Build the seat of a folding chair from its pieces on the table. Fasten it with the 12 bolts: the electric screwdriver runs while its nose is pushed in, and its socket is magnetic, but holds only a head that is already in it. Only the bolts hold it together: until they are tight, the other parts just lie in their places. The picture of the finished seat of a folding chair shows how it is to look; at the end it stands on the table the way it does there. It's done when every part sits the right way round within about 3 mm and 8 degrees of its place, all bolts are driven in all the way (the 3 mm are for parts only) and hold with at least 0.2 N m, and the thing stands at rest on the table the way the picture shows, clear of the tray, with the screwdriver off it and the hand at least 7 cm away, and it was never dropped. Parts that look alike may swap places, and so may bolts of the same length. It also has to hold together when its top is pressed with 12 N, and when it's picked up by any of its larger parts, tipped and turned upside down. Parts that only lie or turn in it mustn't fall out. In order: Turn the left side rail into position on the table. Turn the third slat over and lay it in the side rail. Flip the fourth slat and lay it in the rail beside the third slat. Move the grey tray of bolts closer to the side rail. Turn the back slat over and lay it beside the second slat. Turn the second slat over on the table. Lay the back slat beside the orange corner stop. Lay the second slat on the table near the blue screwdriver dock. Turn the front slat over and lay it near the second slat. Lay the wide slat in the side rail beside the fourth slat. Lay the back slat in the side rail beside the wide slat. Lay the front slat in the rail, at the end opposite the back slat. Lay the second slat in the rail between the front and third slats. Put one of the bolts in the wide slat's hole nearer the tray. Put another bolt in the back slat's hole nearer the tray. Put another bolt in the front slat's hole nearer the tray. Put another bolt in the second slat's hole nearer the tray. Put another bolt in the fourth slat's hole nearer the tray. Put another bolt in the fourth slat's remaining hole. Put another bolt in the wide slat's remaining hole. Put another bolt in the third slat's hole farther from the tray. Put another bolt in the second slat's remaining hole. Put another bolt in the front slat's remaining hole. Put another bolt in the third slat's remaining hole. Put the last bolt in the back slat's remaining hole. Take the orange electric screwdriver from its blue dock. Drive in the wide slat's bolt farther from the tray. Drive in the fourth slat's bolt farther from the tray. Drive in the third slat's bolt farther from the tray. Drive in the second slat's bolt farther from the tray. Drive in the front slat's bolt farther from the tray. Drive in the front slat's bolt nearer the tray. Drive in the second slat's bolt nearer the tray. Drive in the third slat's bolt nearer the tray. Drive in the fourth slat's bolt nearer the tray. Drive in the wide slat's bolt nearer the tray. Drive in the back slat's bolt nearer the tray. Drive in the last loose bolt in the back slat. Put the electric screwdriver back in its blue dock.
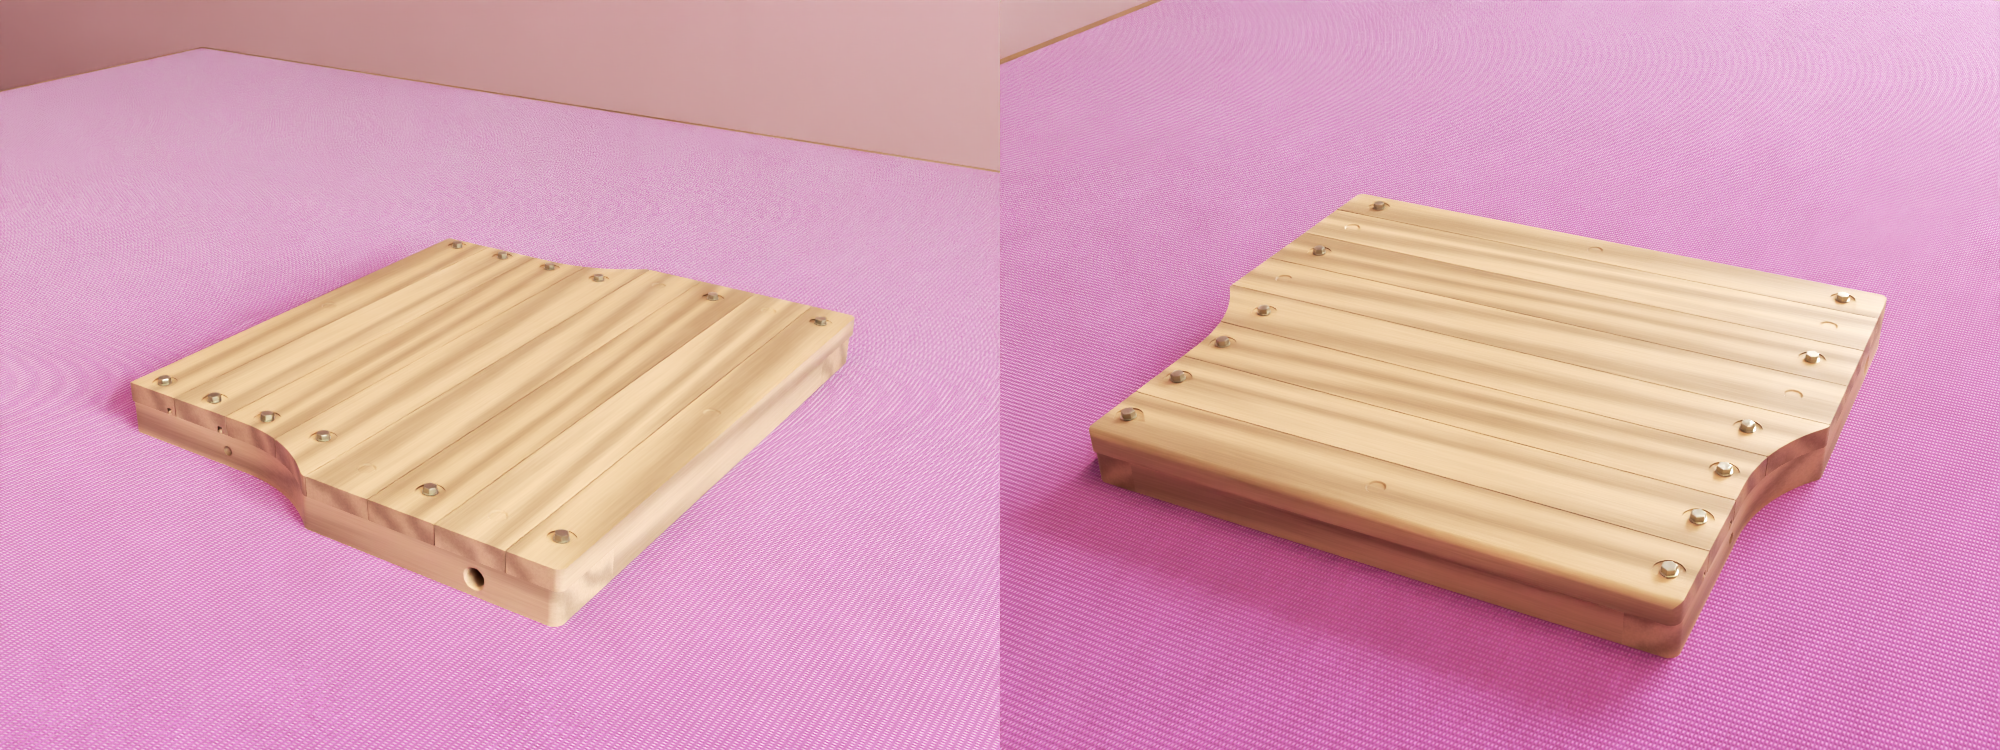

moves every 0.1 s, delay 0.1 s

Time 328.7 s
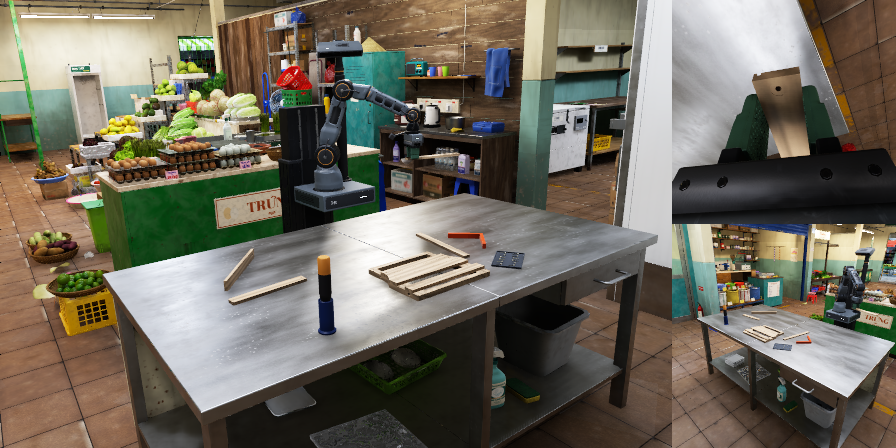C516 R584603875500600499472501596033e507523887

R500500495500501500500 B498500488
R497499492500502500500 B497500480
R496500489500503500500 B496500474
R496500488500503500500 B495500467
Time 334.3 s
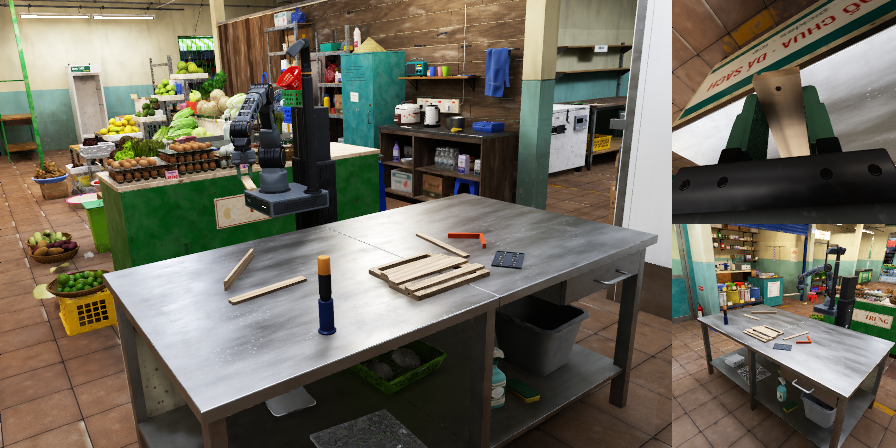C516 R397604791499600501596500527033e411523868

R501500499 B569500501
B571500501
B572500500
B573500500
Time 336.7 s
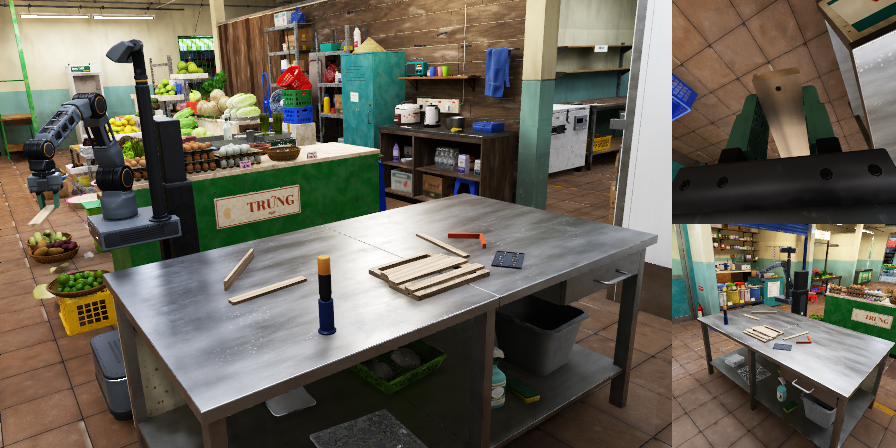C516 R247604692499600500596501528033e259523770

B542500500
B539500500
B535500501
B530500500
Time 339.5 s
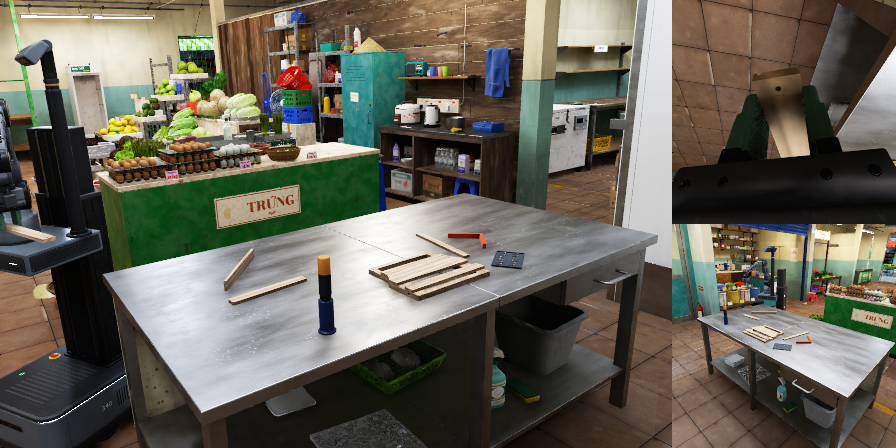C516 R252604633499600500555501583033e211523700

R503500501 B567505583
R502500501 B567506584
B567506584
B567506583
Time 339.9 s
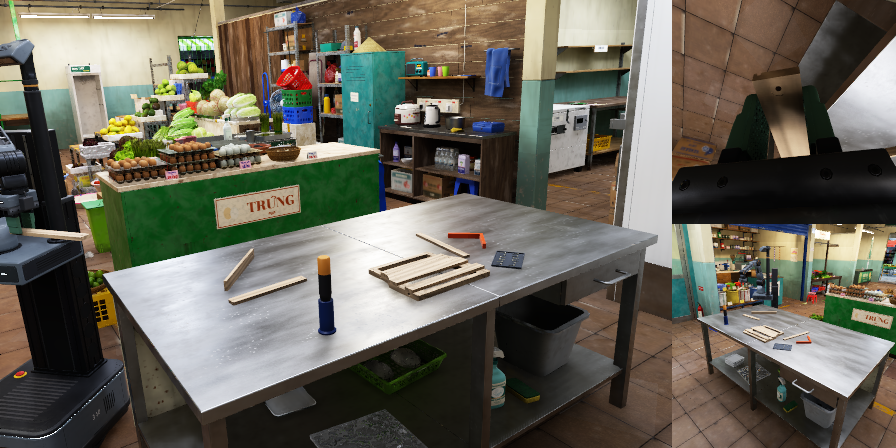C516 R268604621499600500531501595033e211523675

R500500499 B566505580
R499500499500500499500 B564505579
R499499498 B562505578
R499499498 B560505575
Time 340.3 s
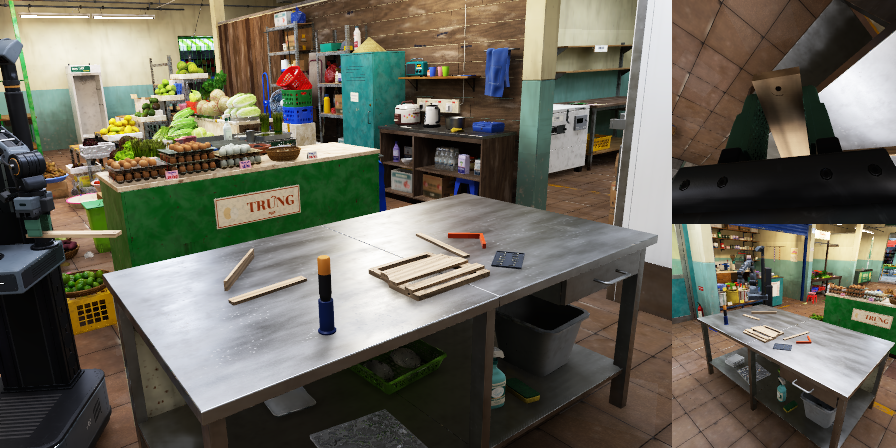C516 R286604613499600500507500600033e217523651

R499500497500501500500 B557504570
R498500495500502500500 B555504567
R498500495500502500500 B551504564
R498500495500502500500 B547504559
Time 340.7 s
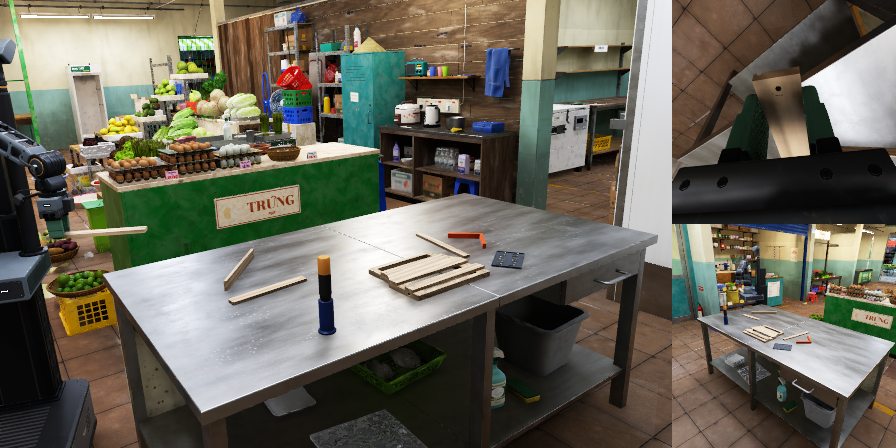C516 R302604608500600500486500599033e227523631

R498499494499502500500 B543503552
R497499491499502500500 B539503546
R497500490500503499500 B534502540
R497500491500503499500 B529502533
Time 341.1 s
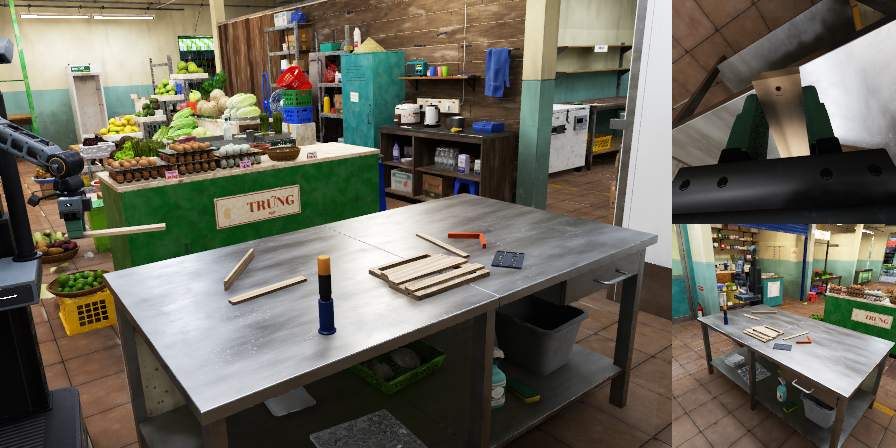C516 R315604606499600499472501596033e237523618

R497499490500503500500 B524501526
R498499489500503500500 B519501520
R498500489500503500500 B513501514
R497500490500503500500 B508501509
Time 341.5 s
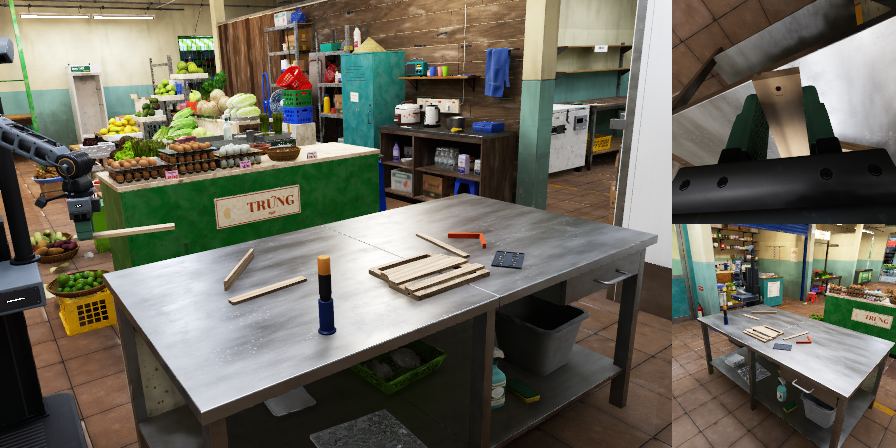C516 R322604602500600499468501595033e244523610

R497500490500503500500 B504501503
R497499491 B509501501
R498499494500501500500 B523501501
R500500495500501500500 B538501499
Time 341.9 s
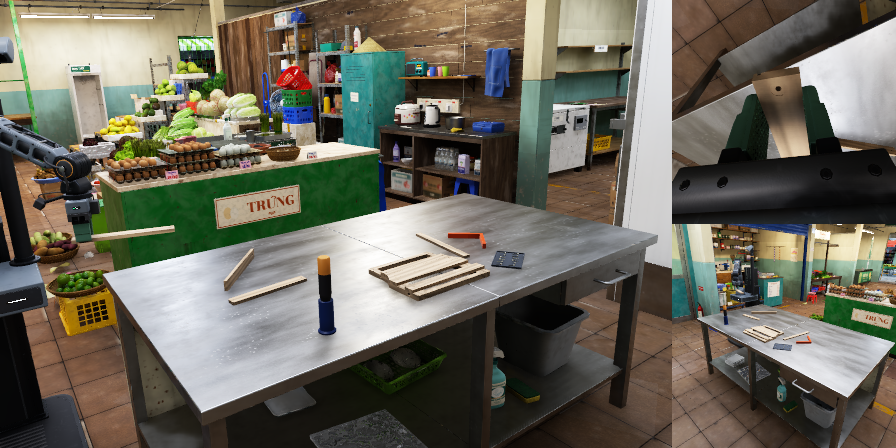C516 R323603597500600499470501595033e245523607

R501501493500501500500 B548500493
R499500494500502500500 B555500491
R498500495 B557499491
R499500497 B554499492
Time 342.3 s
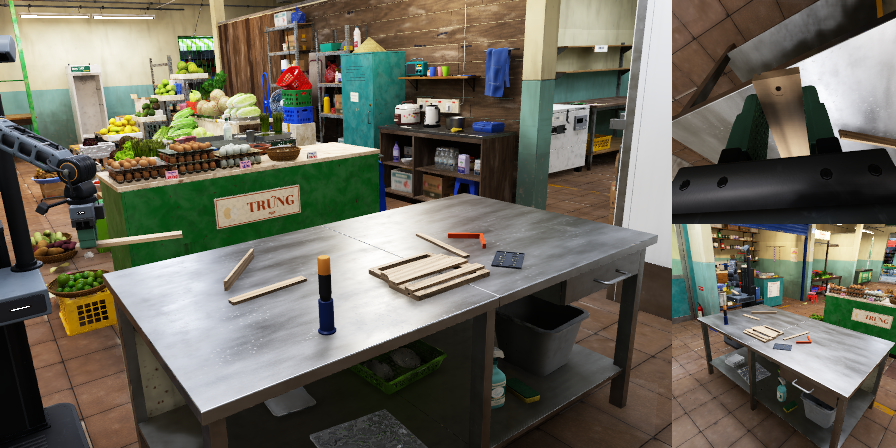C516 R335603580500600499470501596033e256523591

R499500499 B546499493
B533499495
R499499503 B519499495
R499499503500499499500
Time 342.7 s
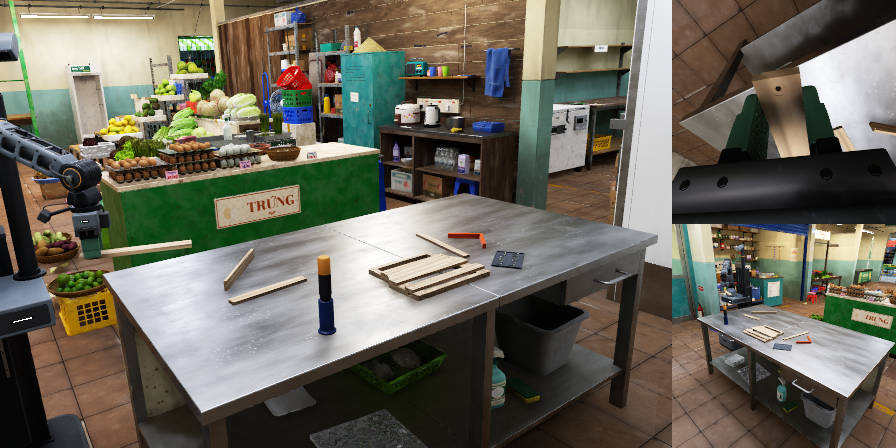C516 R345604561499600499472501596033e267523574

R500499504
R501500504500499500500
R501500503
R501500502
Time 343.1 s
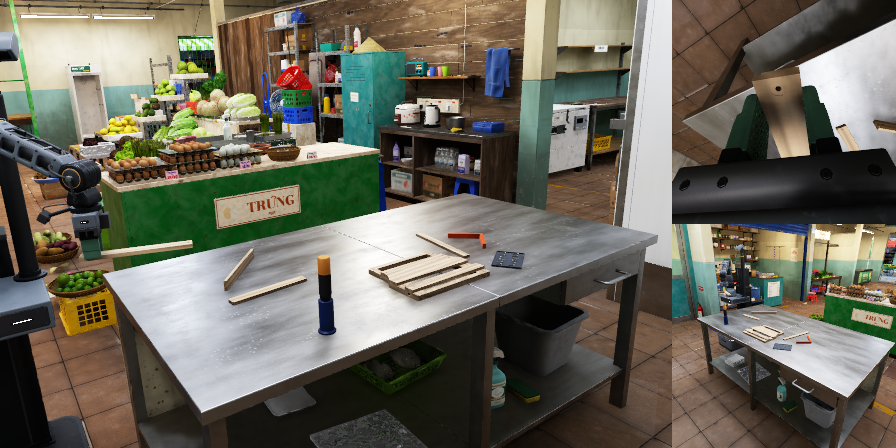C516 R346604560500600499472501596033e268523573

hold
hold
hold
R499499499
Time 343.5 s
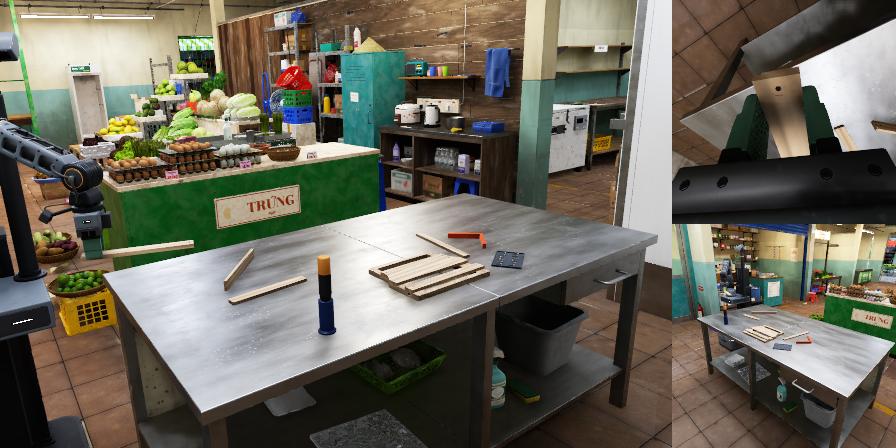C516 R346604561499600499471501596033e268523573

hold
R500500500 B500500500
hold
hold
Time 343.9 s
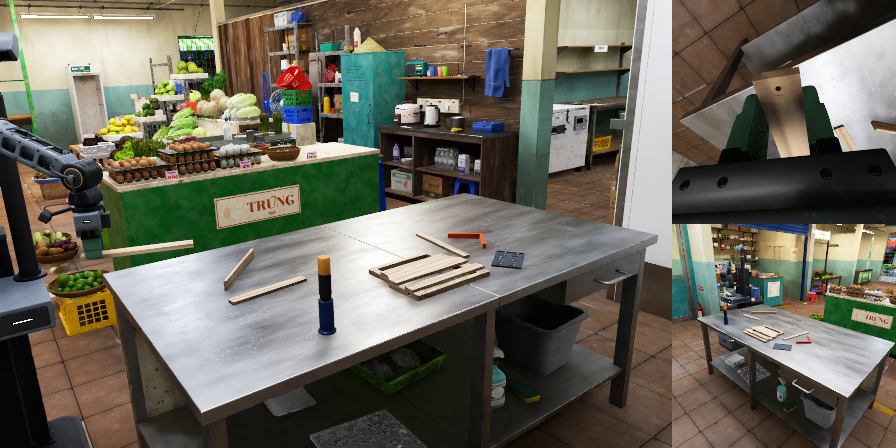C516 R346604561499600499471501596033e268523573

hold
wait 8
B502500500
B508500500
B517500500
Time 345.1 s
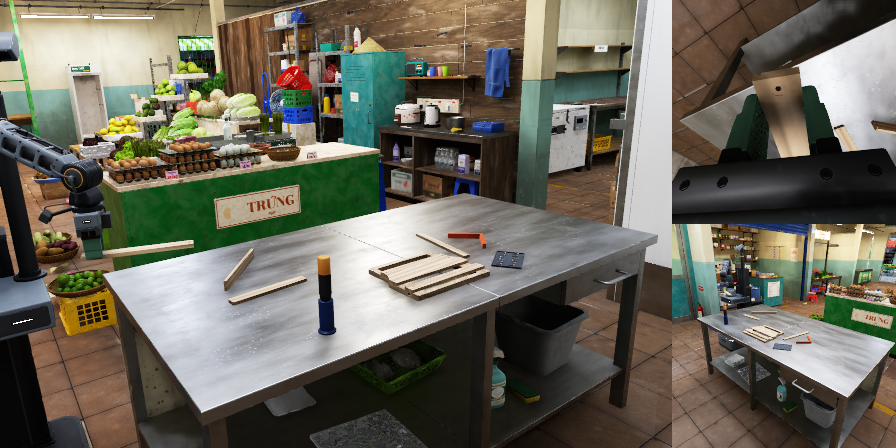C516 R346604561500600499471501596033e268523573

B526500500
B534500500
B541500500
B548500499
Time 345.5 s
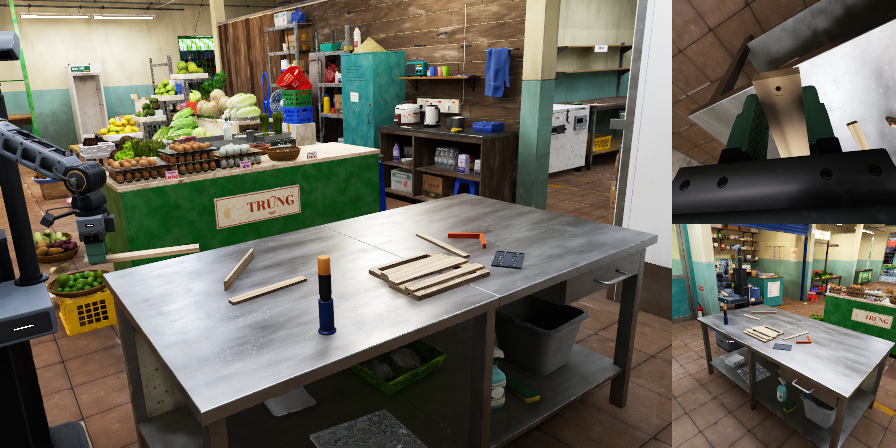C516 R353604551500600499471501596033e274523564

B553500499
B559500499
B564500500
B567500500
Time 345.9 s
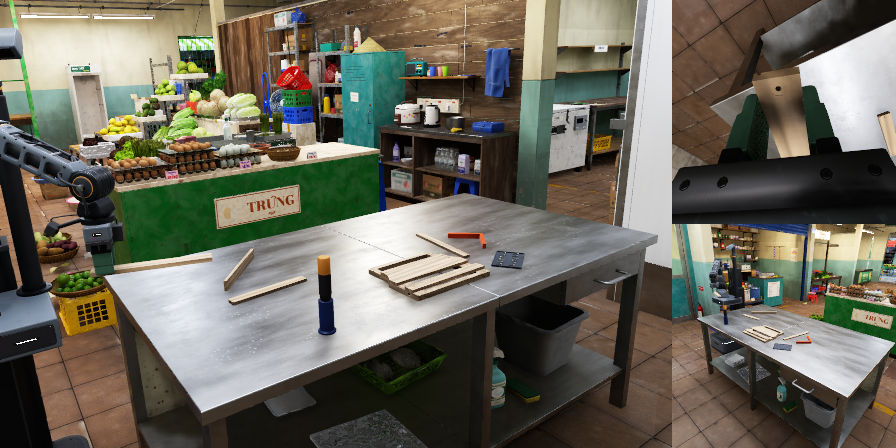C516 R366604530500600499471501596033e286523545

B569500500
B570500499
B571500499
B570500499
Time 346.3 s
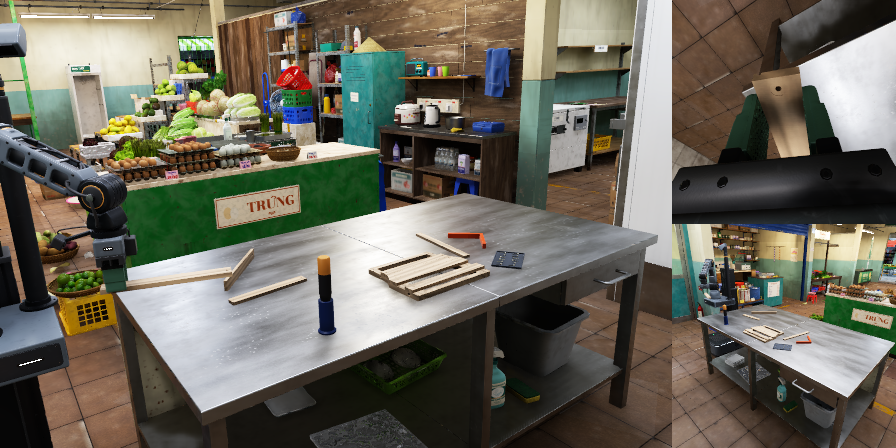C516 R383604505499600499471501596033e303523520

B568500499
B565500499
B562500500
B556500500
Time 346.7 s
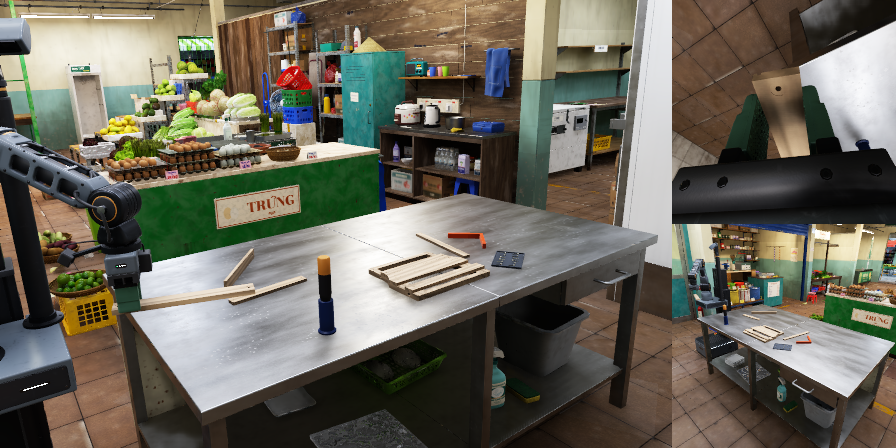C516 R399604480499600499472501596033e319523495

B550500500
B544500500
B537500500
B529500500
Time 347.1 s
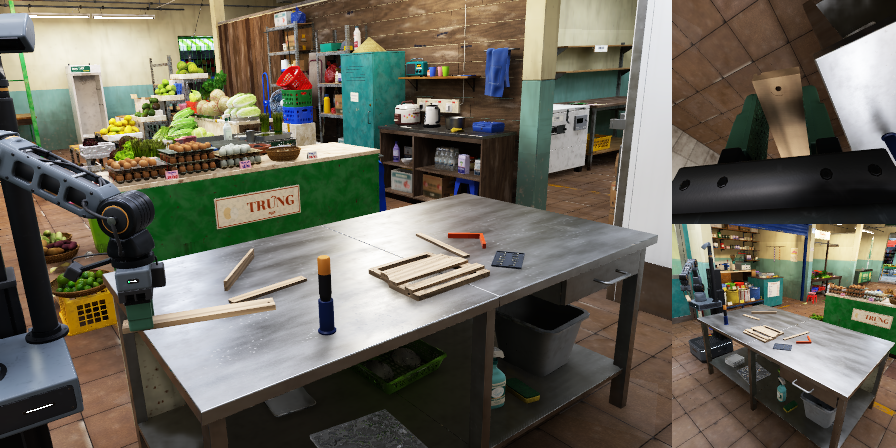C516 R410604463499600499472501596033e331523477

B521500500
B513500500
hold
R500499502 B500500504
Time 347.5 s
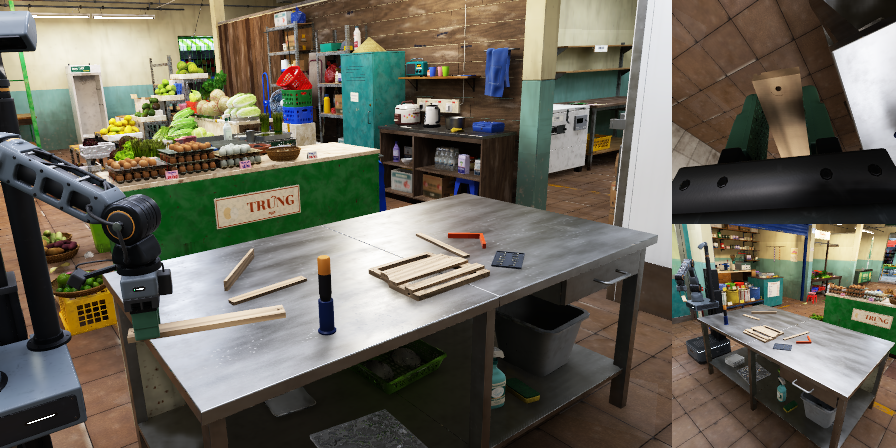C516 R415604456499600499472501596033e336523468

R501499505500499500500 B500500511
R502500508500498500500 B501500519
R503500511500497500500 B502500526
R502500512500497500500 B502500532
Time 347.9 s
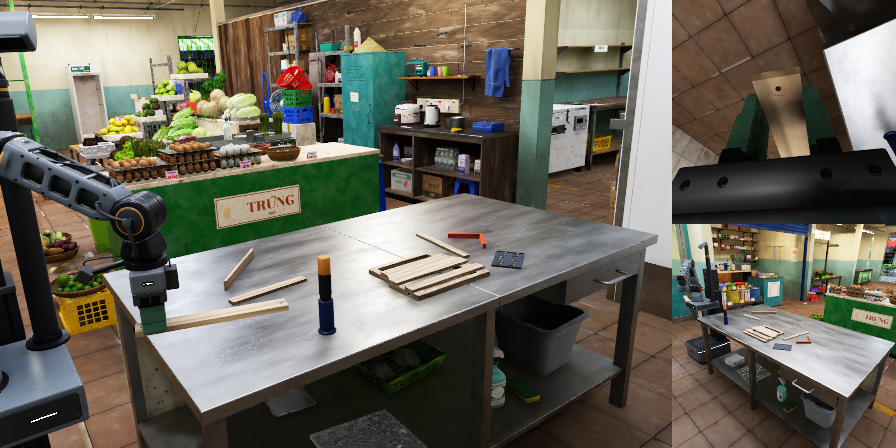C516 R416604462499600499466501594033e337523469

R502500512500497499500 B503500539
R502500511500497499500 B504500544
R501499510500497500500 B504500550
R501500510500497500500 B504500555
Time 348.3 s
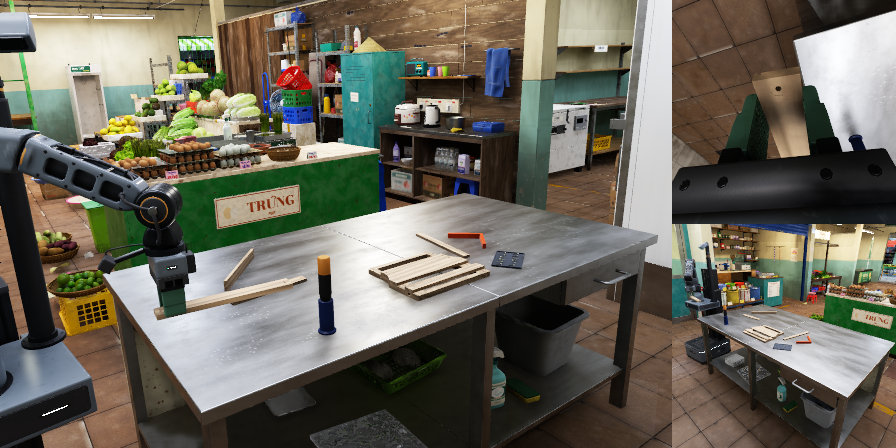C516 R419604480500600499451501587033e340523473

R500500511500498500500 B505500561
R499500510501498500500 B505500565
R499500509501497500500 B505500570
R498499508 B506500574
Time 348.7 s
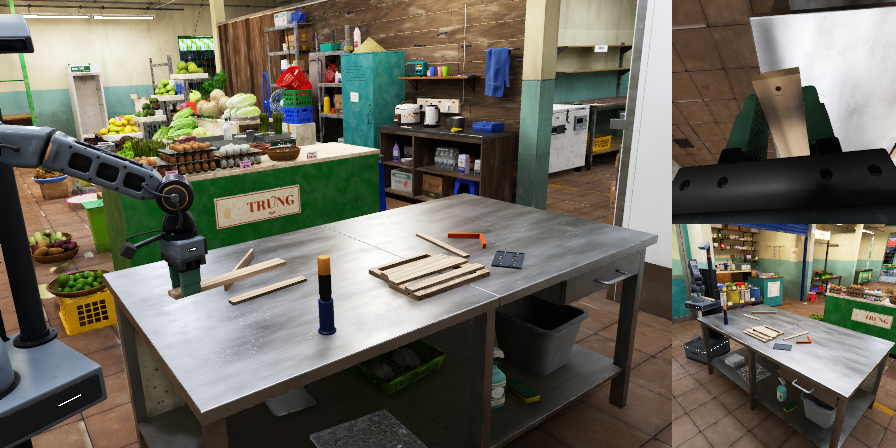C516 R419604504500600499433501574033e343523479

R499499507500498500500 B507500577
R499500506 B507500579
R498500505500499500500 B506500582
R497500505500499499500 B506501584
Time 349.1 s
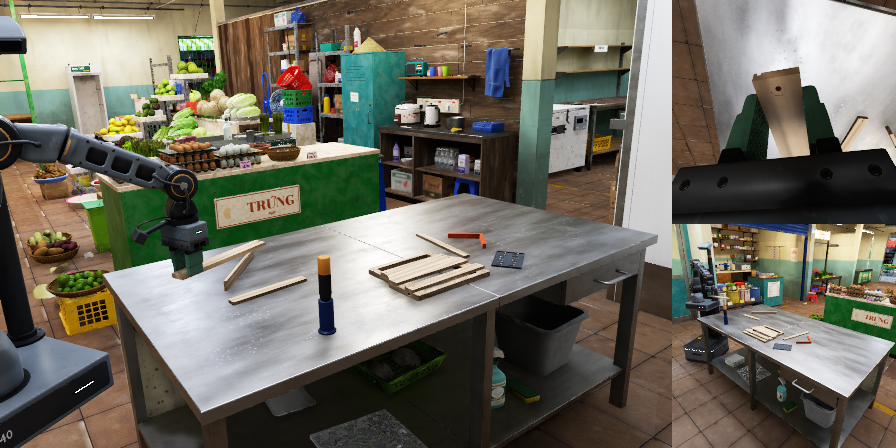C516 R412604530500600499416501554033e345523486

R498500504 B507501586
R498500503500499500500 B507501586
B507501586
B507501585
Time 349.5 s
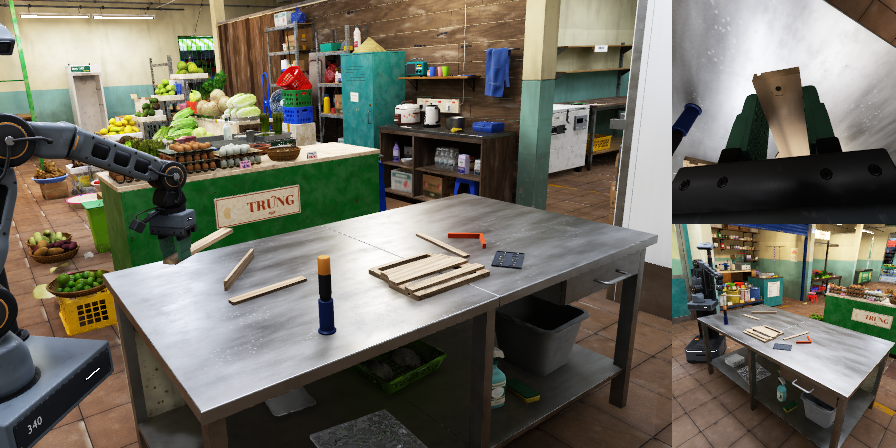C516 R397604554501600499405501530033e344523494

B507501584
R501499499 B507501582
R502499498 B506501580
R504500498501501500500 B506501577
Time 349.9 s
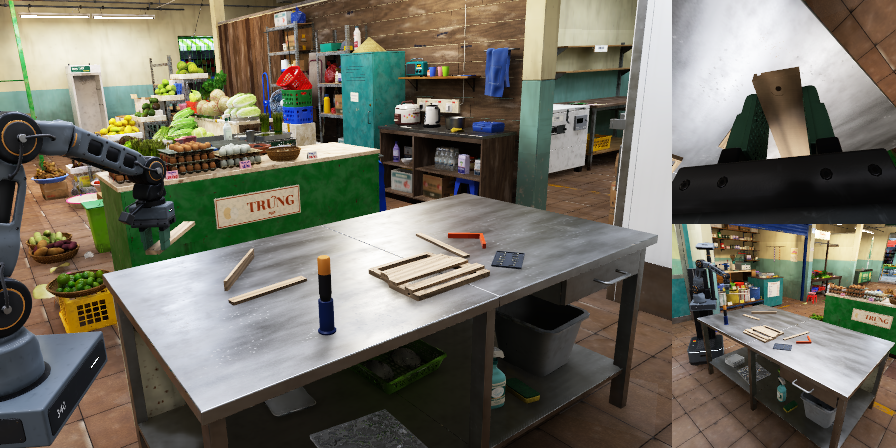C516 R379604573501600499400501505033e343523502

R504500498 B506501573
R505500497500502500500 B506501569
R506499496 B505501565
R507499497500502500500 B504501560
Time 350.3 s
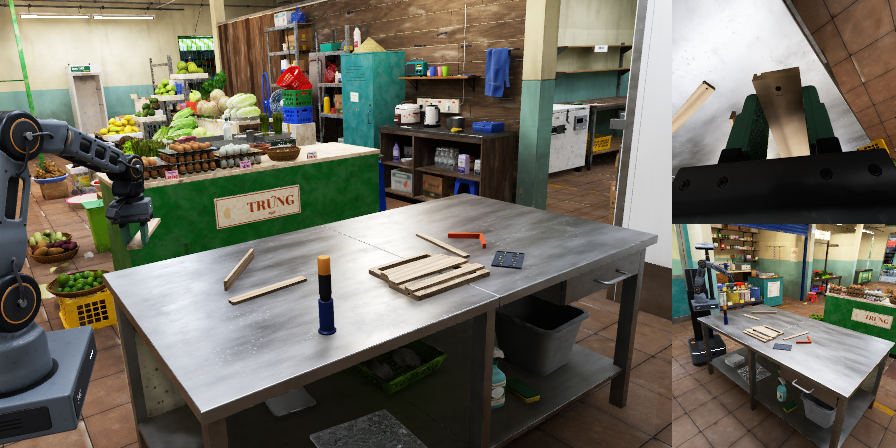C516 R362604584501600499401501485033e340523507

R507500497500502500500 B504501555
R508500497500502500500 B504500550
R509500497500502500500 B504500544
R510500497501503500500 B503500537
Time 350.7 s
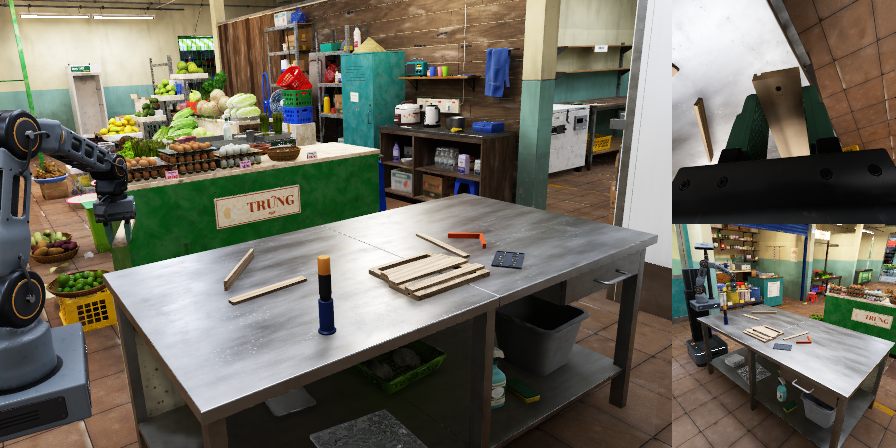C516 R350604589501600499404501472033e338523511

R510500497501503500500 B502500531
R510499497500503500500 B502500525
R511499497500503500500 B501500519
R512500497500503500500 B501500511
